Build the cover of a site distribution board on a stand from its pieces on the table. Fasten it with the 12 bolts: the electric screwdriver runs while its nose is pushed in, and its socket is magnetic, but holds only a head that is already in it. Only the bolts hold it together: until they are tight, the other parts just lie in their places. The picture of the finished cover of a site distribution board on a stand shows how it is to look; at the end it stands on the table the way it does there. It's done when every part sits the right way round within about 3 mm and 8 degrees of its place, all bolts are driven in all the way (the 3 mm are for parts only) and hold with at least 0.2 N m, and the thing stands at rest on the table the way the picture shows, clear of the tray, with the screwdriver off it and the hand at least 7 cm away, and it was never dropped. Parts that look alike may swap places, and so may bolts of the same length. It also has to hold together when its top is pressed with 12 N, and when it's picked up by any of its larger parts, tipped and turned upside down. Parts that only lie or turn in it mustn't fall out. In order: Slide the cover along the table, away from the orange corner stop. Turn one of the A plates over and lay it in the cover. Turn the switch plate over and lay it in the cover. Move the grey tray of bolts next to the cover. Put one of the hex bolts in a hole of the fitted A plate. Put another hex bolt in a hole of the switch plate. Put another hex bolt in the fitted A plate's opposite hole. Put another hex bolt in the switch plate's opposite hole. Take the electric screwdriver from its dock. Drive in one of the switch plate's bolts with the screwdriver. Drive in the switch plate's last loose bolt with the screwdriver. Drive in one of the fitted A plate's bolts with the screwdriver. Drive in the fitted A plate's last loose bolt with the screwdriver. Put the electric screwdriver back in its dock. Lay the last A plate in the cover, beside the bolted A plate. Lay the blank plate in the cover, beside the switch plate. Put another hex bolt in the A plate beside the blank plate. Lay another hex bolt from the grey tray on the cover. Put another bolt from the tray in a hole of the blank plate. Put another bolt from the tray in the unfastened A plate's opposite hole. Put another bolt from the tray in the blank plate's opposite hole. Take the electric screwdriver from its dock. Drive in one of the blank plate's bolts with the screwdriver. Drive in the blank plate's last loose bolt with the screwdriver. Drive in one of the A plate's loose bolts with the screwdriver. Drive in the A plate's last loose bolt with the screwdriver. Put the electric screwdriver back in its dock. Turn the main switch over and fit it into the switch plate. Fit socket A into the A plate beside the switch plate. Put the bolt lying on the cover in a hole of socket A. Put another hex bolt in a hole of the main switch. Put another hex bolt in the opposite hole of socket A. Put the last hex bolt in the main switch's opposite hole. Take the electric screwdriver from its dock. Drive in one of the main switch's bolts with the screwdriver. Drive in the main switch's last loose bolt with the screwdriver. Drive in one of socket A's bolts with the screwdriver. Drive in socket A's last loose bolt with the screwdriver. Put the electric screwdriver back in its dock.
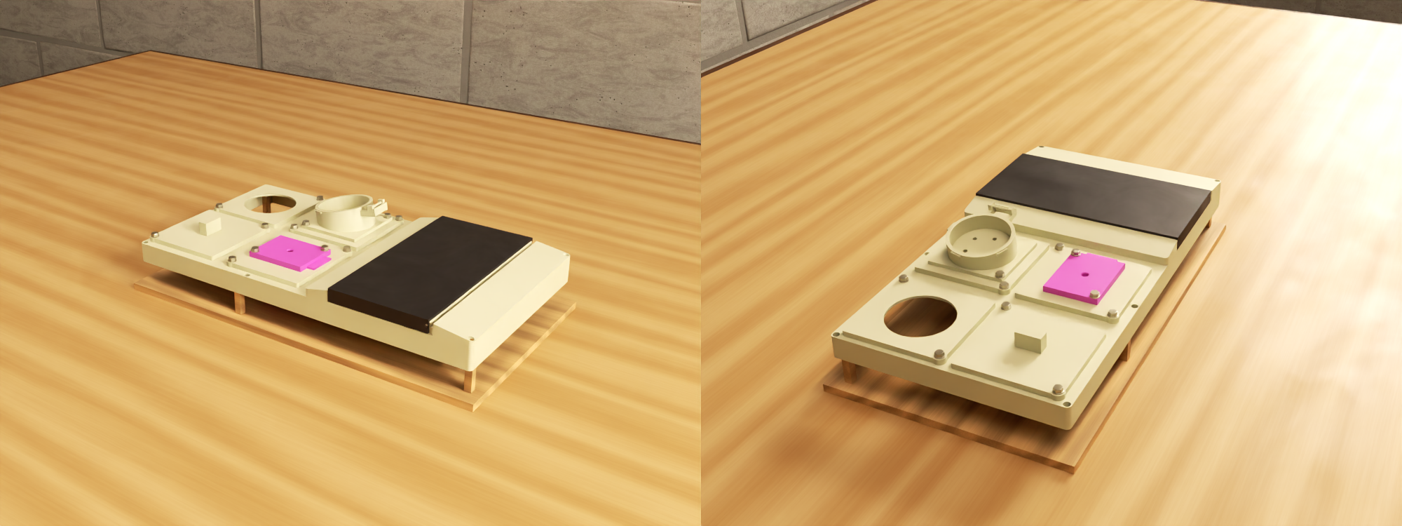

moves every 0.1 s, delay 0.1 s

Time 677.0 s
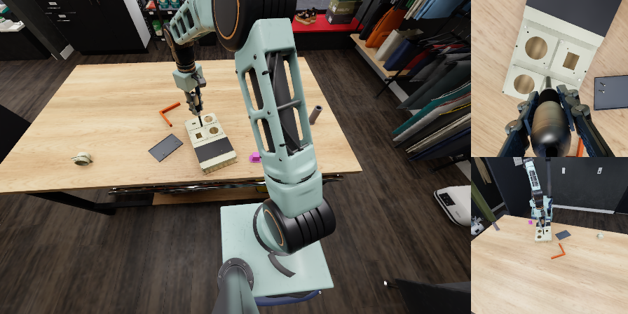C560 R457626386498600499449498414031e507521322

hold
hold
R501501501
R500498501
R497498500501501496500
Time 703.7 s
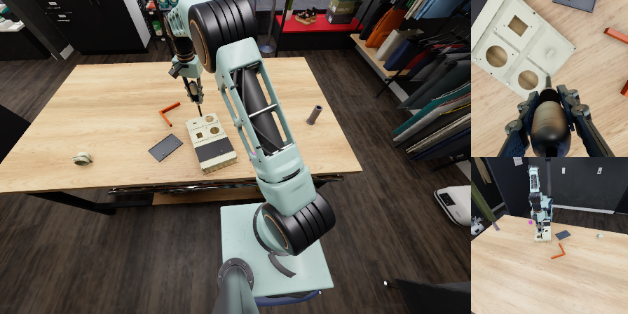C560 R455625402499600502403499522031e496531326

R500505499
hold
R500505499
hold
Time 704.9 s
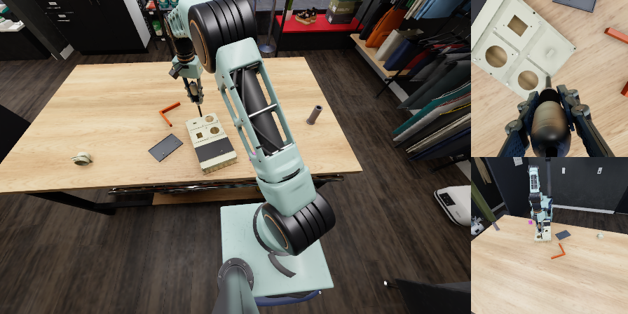C560 R455625402499600502403499522031e496531326

hold
R500506499
hold
hold
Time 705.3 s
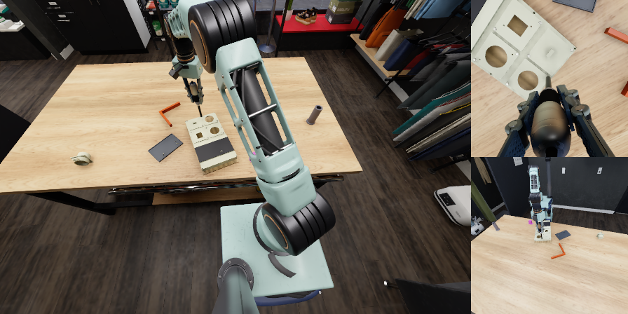C560 R455625402500600502403499522031e495532326

R500504499
hold
hold
hold
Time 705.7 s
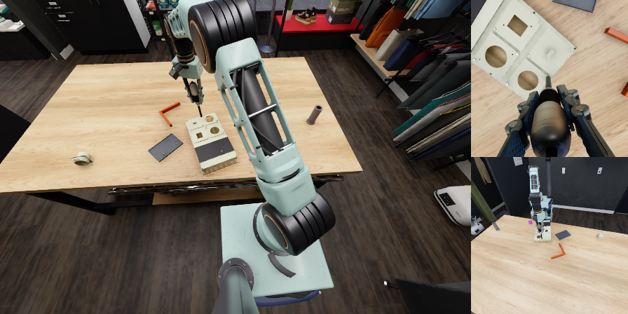C560 R455625402500600502403499522031e496531326

hold
hold
hold
R500505499
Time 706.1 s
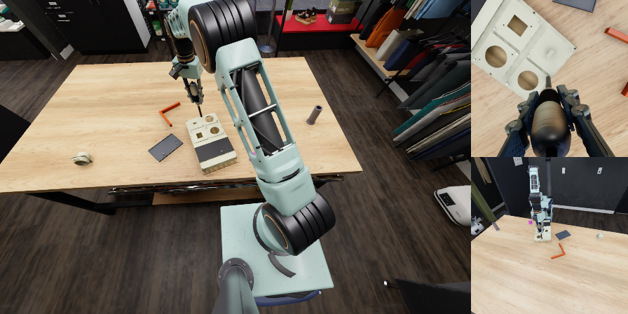C560 R455625402500600502403499522031e496532326

hold
hold
R500505499
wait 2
R500505499
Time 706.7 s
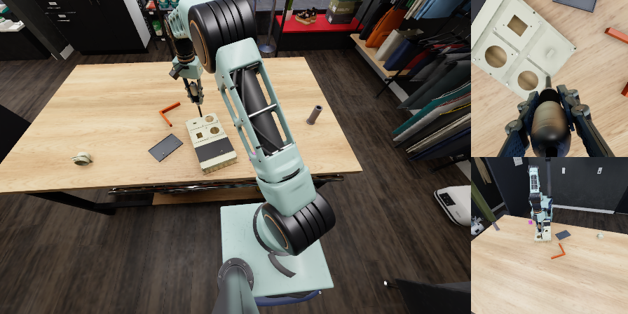C560 R455626402499600502403499522031e495532326

hold
R500506499
hold
R500505499
hold
hold
hold
hold
R500506499
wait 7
R500504499
R500501499
R501500499499500501500
R505501497501500505500
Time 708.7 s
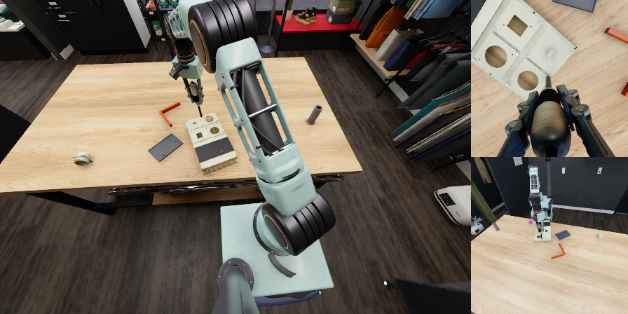C560 R455626402499600502403499522031e496531326

R510503494504500510500
R513503493505500513500
R513504493504501514500
R512506494504501513500
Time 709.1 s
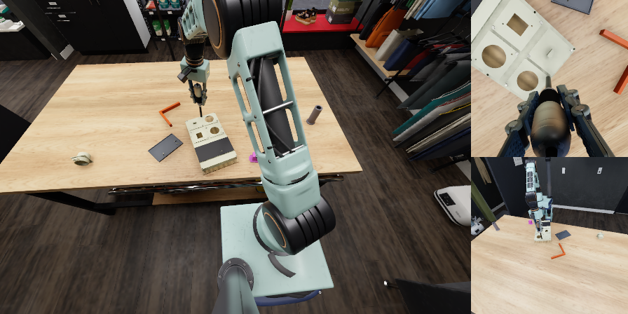C560 R458625401488599508403487520031e505522321

R512507493505500513500
R511506494504500512500
R509505495503500509500
R505502497501500504500
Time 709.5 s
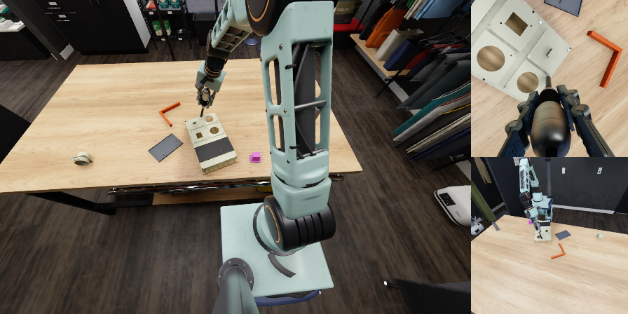C560 R464627398464592518410461519031e519514317

R502498498
R502495498
R503492498
R504491501499500499500
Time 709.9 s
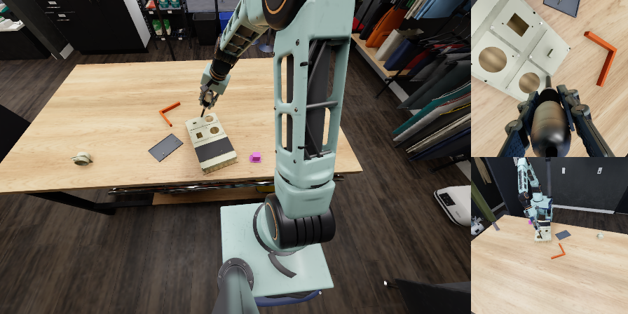C560 R467627396461590519411458519031e523513316

R505493500498500496500
R507493499495500490500
R512492497493500485500
R515492497492500482500
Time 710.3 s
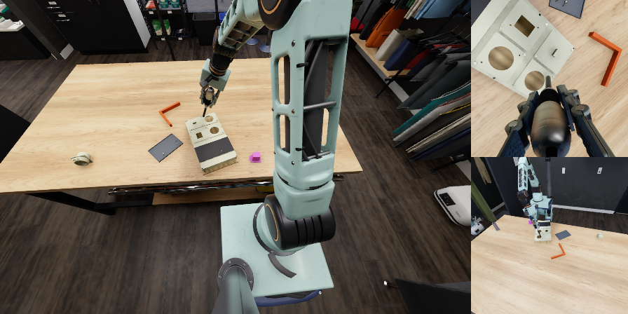C560 R469624396468593515408465520031e520512315

R516493497492500481500
R513496497493500483500
R510499498495500488500
R506502499497500493500
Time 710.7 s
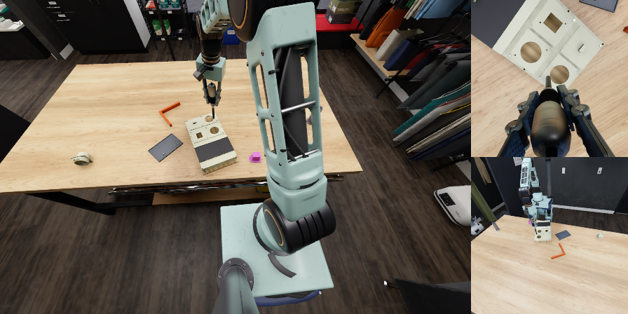C560 R475621394491599505403490522031e511516316

R501503499
R500502499
hold
hold
